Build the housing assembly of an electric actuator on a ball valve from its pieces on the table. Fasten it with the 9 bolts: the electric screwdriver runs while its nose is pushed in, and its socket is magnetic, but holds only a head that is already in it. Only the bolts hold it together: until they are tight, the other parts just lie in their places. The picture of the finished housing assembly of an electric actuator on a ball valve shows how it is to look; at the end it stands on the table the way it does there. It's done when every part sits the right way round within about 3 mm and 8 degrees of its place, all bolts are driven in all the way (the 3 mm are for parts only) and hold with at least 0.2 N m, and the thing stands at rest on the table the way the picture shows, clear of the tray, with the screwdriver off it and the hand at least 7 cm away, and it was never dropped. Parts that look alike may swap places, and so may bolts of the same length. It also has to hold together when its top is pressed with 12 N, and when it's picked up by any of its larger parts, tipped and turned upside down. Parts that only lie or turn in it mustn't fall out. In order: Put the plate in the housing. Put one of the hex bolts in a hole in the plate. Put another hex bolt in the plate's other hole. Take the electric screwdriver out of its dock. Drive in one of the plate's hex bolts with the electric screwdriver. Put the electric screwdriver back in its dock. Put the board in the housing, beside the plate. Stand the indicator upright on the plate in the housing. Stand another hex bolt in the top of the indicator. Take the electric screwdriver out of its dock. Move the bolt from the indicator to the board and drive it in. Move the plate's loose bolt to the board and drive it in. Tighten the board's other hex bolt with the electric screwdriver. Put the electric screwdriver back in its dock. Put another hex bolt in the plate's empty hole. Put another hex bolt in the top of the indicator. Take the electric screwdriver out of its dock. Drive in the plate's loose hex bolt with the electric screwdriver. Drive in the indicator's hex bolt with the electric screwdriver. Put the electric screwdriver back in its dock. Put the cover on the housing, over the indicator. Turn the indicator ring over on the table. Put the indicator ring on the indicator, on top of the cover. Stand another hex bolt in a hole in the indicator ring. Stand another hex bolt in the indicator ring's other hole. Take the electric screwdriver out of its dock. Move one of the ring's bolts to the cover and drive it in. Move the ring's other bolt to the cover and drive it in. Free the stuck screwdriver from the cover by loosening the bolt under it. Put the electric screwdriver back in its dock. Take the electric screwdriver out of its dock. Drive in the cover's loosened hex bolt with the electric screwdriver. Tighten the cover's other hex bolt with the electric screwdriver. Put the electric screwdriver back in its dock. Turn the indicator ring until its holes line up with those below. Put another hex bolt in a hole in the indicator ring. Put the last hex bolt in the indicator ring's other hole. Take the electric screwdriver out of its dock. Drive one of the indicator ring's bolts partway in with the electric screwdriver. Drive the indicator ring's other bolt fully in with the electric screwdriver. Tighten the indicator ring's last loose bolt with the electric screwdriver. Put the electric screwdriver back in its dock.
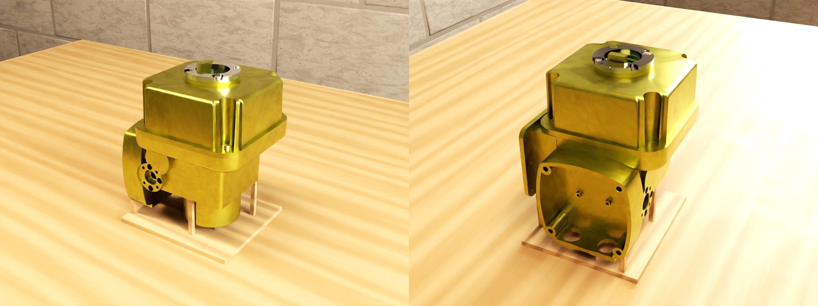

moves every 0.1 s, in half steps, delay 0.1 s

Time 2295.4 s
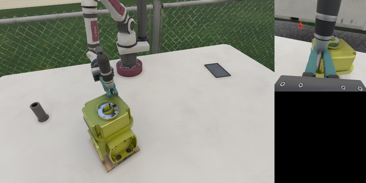C541 R476590349540515409408500460012

hold
hold
hold
hold
hold
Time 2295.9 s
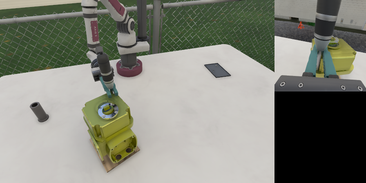C541 R476590349540515409408500460012

hold
hold
hold
hold
hold
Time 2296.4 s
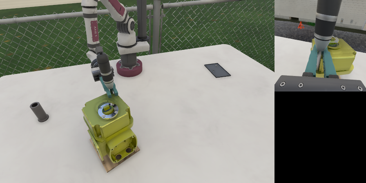C541 R476590349540515409408500460012

hold
hold
hold
hold
hold
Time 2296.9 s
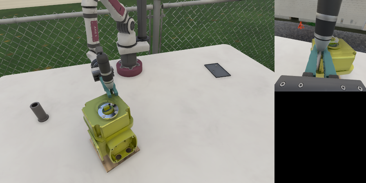C541 R476590349540515409408500460012

hold
hold
hold
hold
hold
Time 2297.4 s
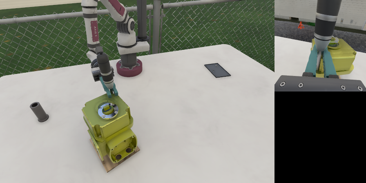C541 R476590349540515409408500460012

hold
hold
hold
hold
hold
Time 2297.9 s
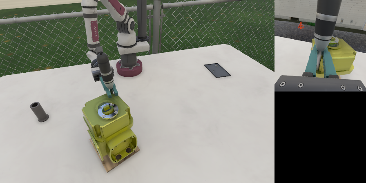C541 R476590349540515409408500460012

hold
hold
hold
hold
hold
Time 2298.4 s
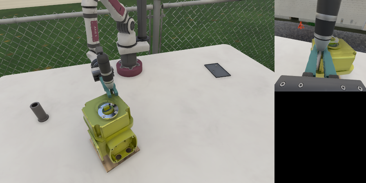C541 R476590349540515409408500460012

hold
hold
hold
hold
hold
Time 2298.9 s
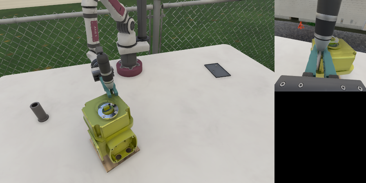C541 R476590349540515409408500460012

hold
hold
hold
hold
hold
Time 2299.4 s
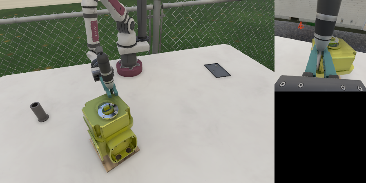C541 R476590349540515409408500460012

hold
hold
hold
R500504500503500501500
hold
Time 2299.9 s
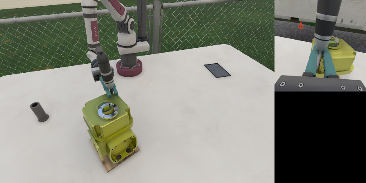C541 R476590349540515410408500460012

R501504502504500503500
hold
hold
R500504500503500501500
hold
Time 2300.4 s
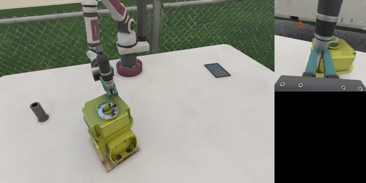C541 R476590350539517410408500460012

hold
hold
hold
hold
hold
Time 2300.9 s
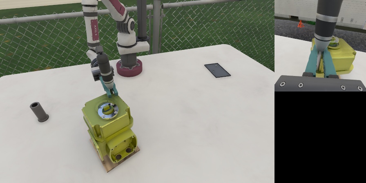C541 R476590349539517410408500460012

hold
hold
hold
hold
hold
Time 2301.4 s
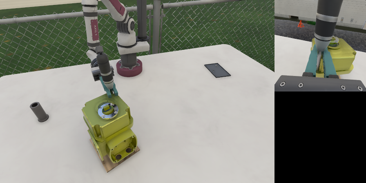C541 R476590349539517410408500460012

hold
hold
hold
hold
hold
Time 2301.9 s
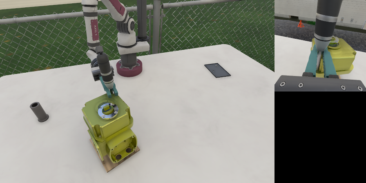C541 R476590349539517410408500460012

hold
hold
hold
hold
hold
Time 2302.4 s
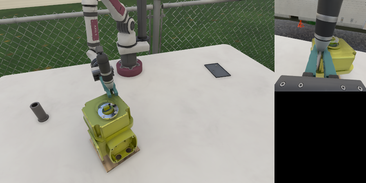C541 R476590349539517410408500460012

hold
hold
hold
hold
hold
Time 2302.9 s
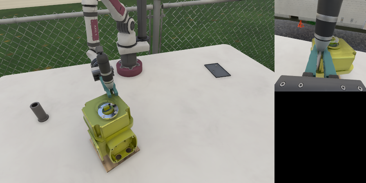C541 R476590349539517410408500460012

hold
hold
hold
hold
hold
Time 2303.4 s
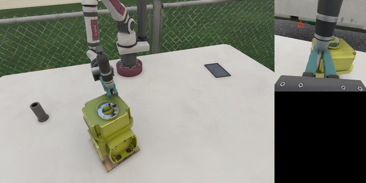C541 R476590350539517410408500460012

hold
hold
hold
hold
hold
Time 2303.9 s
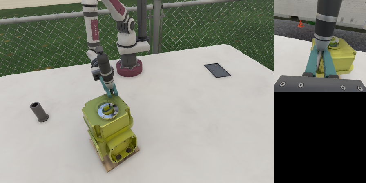C541 R476590349539517410408500460012

hold
hold
hold
hold
hold
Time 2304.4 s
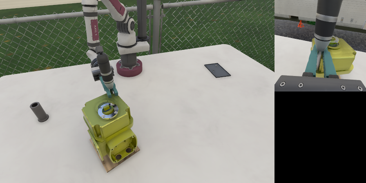C541 R476590349539517410408500460012

hold
hold
hold
hold
hold
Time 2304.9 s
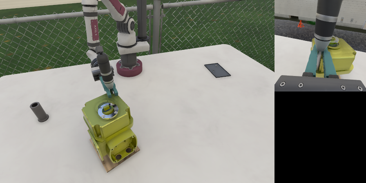C541 R476590349539517410408500460012

hold
hold
hold
hold
hold
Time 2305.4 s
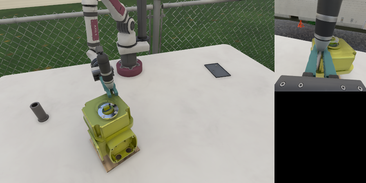C541 R476590349539517410408500460012

R500502500503500501500
hold
R503502501503500501500
hold
R502502499503500501500
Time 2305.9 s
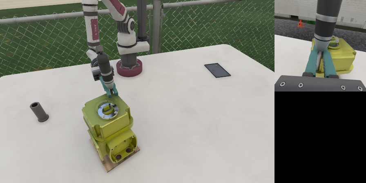C541 R476590350539518410408500460013

hold
hold
hold
hold
hold
